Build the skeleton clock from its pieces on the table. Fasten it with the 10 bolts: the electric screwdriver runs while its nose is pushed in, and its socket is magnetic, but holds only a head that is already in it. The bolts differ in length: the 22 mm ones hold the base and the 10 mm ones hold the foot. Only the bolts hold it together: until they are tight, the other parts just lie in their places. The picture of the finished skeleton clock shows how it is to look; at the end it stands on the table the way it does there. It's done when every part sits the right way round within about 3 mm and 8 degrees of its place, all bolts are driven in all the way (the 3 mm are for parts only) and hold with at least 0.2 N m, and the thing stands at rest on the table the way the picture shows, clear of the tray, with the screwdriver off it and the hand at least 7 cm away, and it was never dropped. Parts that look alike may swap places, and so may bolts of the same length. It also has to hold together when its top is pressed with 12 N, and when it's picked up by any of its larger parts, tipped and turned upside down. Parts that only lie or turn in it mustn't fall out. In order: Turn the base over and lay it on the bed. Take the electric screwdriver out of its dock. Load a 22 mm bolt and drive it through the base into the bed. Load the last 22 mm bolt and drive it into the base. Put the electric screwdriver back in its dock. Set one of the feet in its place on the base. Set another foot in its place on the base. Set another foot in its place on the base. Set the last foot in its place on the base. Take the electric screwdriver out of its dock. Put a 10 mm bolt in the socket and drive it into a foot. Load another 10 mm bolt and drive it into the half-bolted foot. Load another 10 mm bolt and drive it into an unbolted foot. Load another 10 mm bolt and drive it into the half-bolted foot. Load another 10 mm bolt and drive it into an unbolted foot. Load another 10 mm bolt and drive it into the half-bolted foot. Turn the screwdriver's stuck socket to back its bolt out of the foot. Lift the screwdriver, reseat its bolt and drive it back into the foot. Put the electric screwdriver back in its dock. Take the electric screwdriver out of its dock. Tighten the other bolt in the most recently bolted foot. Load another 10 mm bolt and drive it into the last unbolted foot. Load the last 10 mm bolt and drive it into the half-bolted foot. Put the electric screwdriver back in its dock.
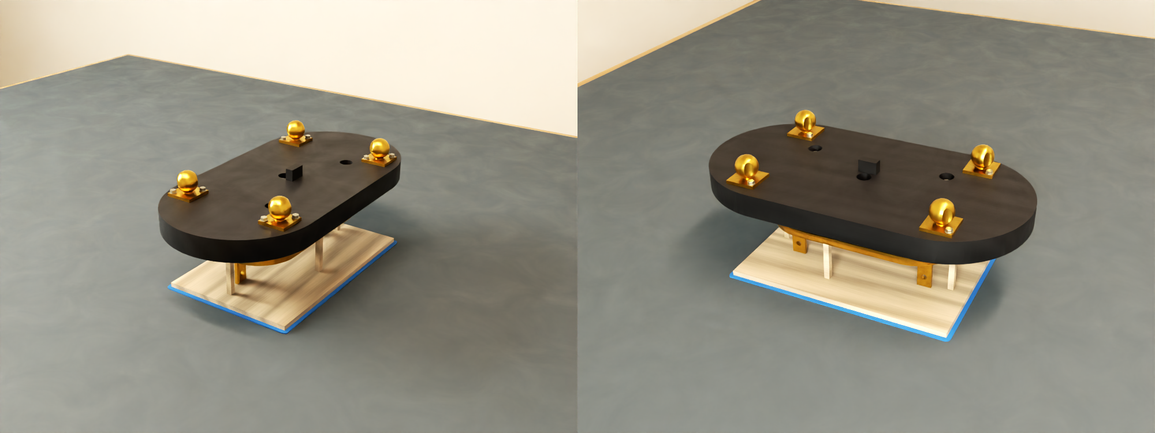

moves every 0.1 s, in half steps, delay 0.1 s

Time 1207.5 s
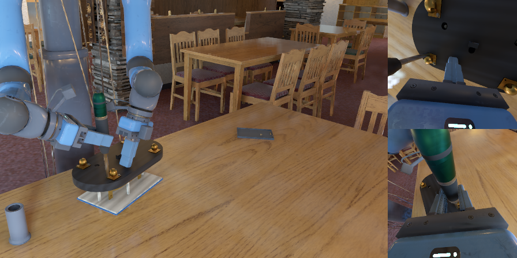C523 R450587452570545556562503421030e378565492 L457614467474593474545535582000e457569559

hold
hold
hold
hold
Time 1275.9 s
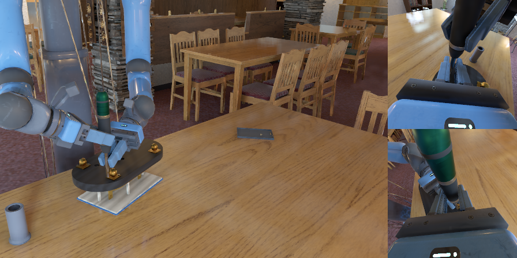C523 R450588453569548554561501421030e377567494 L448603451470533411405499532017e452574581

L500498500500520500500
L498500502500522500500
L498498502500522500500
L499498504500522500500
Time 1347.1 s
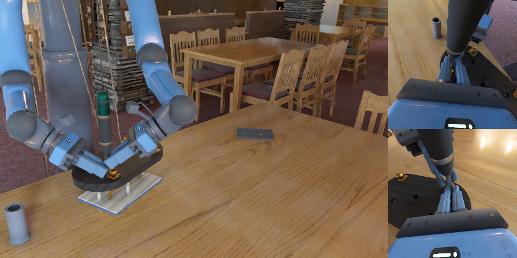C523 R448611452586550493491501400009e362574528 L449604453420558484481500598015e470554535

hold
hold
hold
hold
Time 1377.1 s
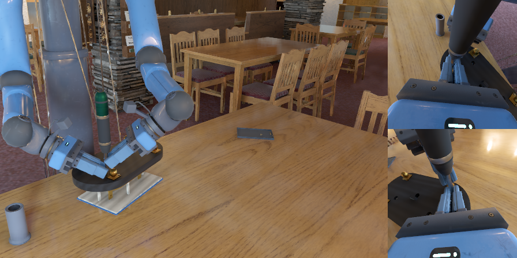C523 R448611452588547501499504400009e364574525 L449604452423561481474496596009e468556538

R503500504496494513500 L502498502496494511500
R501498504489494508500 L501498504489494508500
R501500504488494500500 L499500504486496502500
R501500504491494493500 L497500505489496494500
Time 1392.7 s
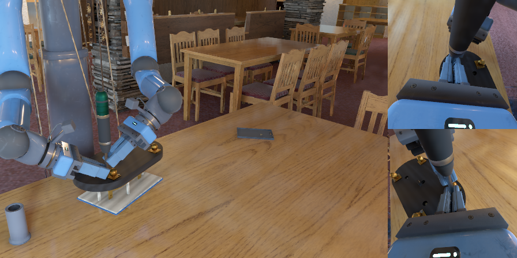C523 R448611452580550534539500408009e371571506 L449604453436557449437499577009e461568558

hold
hold
hold
hold
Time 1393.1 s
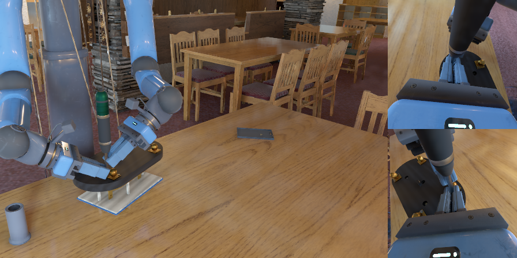C523 R448611452580550534539500408009e371571506 L449604453436557449437499577009e461568558

hold
hold
hold
L498498502
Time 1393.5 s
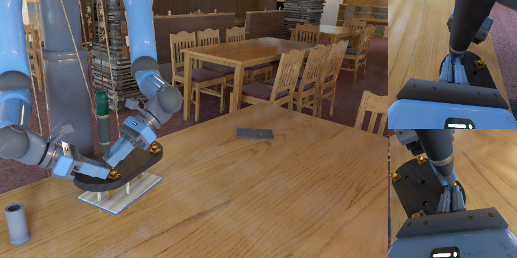C523 R448611452580550534539500408009e371571506 L449604453436557449437499577009e461568558

R499500504 L498496502
R501502504 L500492500
L500490500
R501504504 L500488502
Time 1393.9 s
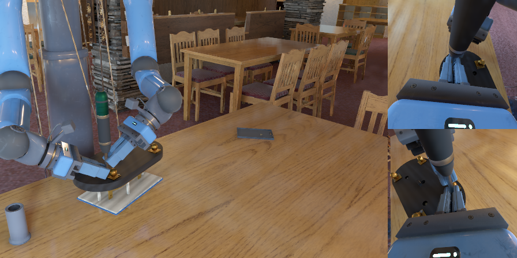C523 R448611452580550534539501408009e371571506 L449604453436558449437499577009e461568558

L500484502
hold
hold
hold
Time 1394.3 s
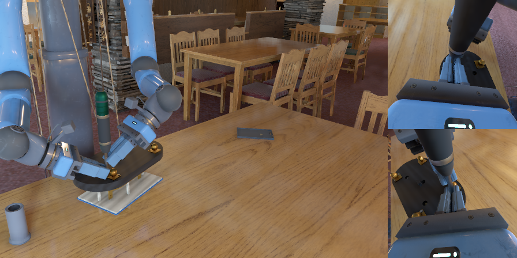C523 R448611452580550535539501408009e371571506 L449604453437559449437499577009e461568558

hold
hold
hold
hold
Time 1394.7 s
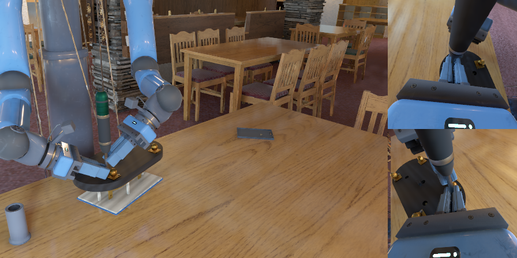C523 R448611452580550535539501408009e371571505 L449604453437559449437499577009e461568558

hold
hold
hold
hold
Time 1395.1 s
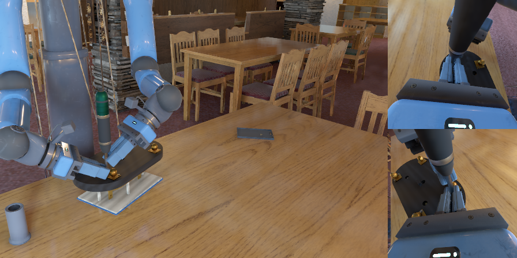C523 R448612452580550535539501408009e371571505 L449604453437559449437499577009e461568558

hold
R501504504
L498486502
R501506504 L498484500
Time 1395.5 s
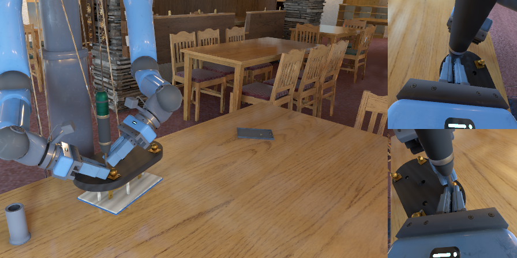C523 R448612452580549535539501408009e371571505 L449604453437559449437499577009e461568558

R501508504 L498482500
R501510504 L498482500
L498480500
R501510504
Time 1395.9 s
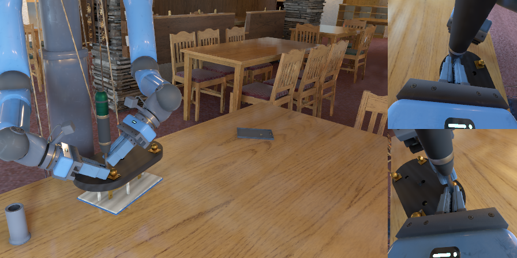C523 R448612452580549535540500408009e371571505 L449603453437559449436499577009e461568558

hold
hold
hold
hold
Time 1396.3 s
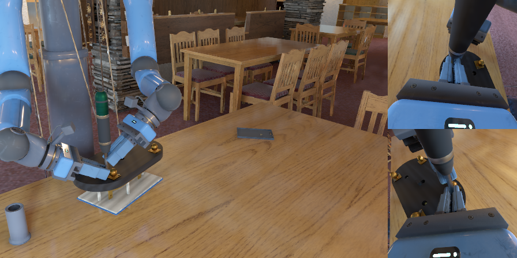C523 R448612452580549535540501408009e372571505 L449603453437559449436499577009e461568558

hold
hold
hold
hold
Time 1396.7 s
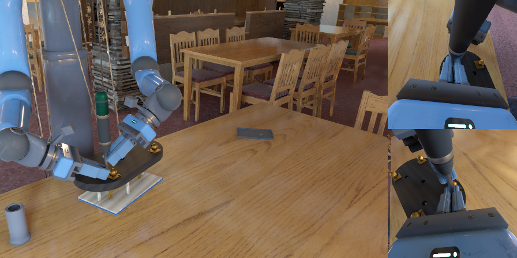C523 R448612452580549535540501408009e372571505 L449603453437559449436499577009e461568558

L498484500
R499504504 L498488500
R499502504 L498492500
R501500504 L498496500
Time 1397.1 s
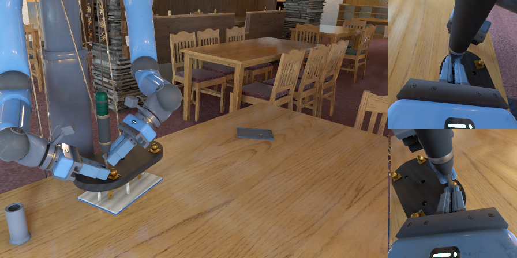C523 R448612452580549534539501408009e371571505 L449603453437559449437499577009e461568558

R501496504 L498500500
R499494504 L498506500
L498508502
hold
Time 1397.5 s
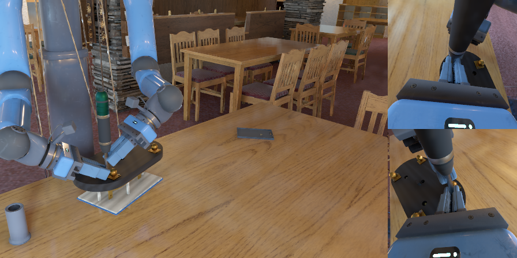C523 R448612452579550534539501408009e371571506 L449603453436557449437499578009e461568558

hold
hold
hold
hold
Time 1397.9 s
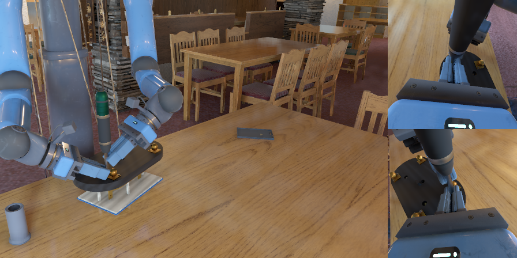C523 R448612452579551534539501408009e371571506 L449603453436557449437499578009e461568558

hold
hold
hold
hold
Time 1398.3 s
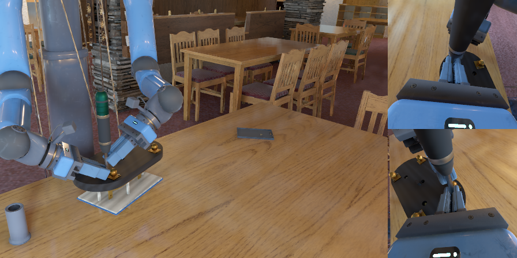C523 R448612452579551534539501408009e371571506 L449604453436557448437499578009e461568558

L500506502
hold
hold
hold
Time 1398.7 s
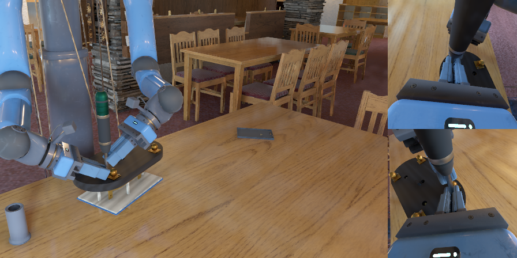C523 R448612452579551534539501408009e371571506 L449604453436557449437499578009e461568558

hold
hold
hold
hold
